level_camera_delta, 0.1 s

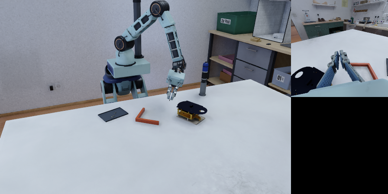R 128 516 1100, -26 30 -92, -95 -23 20, 6. Base. Camera 663, 0 43 90, 100 1 0

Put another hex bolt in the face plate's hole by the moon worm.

R547502513492486492494 B500500500
